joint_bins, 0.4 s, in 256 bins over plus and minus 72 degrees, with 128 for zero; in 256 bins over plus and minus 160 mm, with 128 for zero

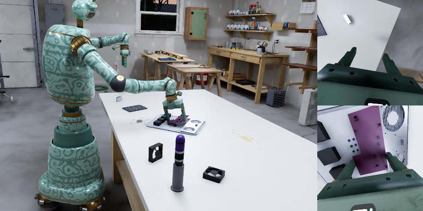R joints 48 43 -35 68 72 -92 169, 578 -450 36, 23 -11 -97, 71 -67 25, 90. L joints 89 60 -72 122 136 -126 106, 410 267 254, 0 0 -100, 0 100 0, 78. Torso joints 310. Base. Camera -3 -1827 557, 31 91 -28, 95 -31 4

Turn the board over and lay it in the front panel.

128 128 128 128 128 128 128 186 128 128 128 128 128 128 128 180 128 128 128 128
